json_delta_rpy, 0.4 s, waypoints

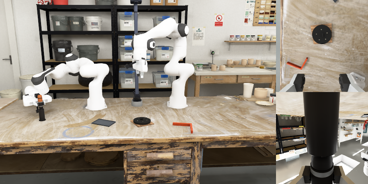R 332 -735 126, 79 58 -21, -59 81 1, 32. L 439 -4 351, 1 0 -100, -96 -28 0, 55. Camera 2013 -113 618, -97 6 -24, 6 100 0

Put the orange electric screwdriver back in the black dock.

{"right": {"position": {"x": -0.3, "y": 0.4, "z": -3.3}, "rotation": {"roll": 0.0, "pitch": 0.1, "yaw": 0.0}, "grip": 0.27}, "left": {"position": {"x": -0.1, "y": 0.2, "z": 0.0}, "rotation": {"roll": 0.0, "pitch": -0.1, "yaw": 0.0}}}
